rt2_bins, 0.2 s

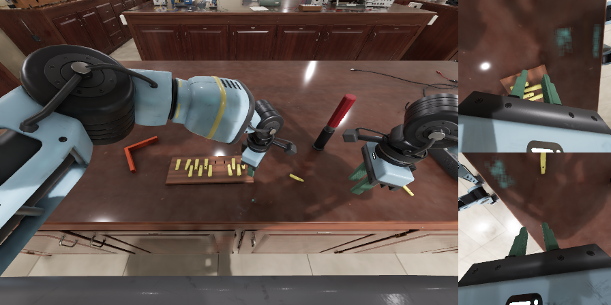R 411 -339 123, 0 0 -100, 94 -35 0, 30. L 505 -83 54, 0 0 -100, -85 53 0, 30. Base. Head 0 50. Camera 208 1 494, 64 0 -77, 0 -100 0

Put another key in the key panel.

0 128 128 128 128 128 128 185 128 128 128 128 128 128 185 128 118 128 128 128
